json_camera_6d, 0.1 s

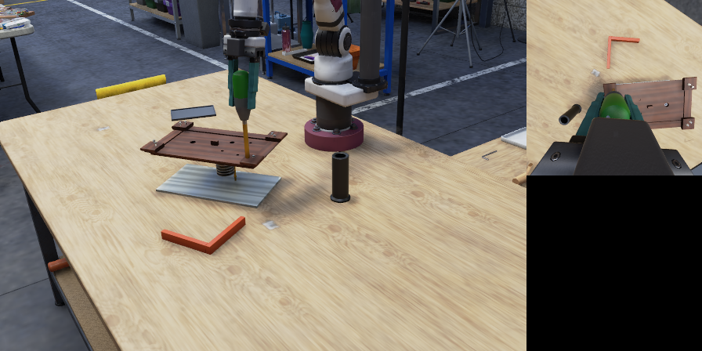R -45 -158 1226, -5 96 29, -84 -20 51, 37. Camera 667, -6 -89 -45
{"arm": {"position": [-0.045, -0.158, 1.226], "rotation": [-0.547, 0.218, -0.808, -0.836, -0.196, 0.512], "gripper": 0.037}}

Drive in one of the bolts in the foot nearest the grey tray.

{"arm": {"position": [-0.046, -0.162, 1.224], "rotation": [-0.547, 0.220, -0.807, -0.836, -0.197, 0.513], "gripper": 0.027}}
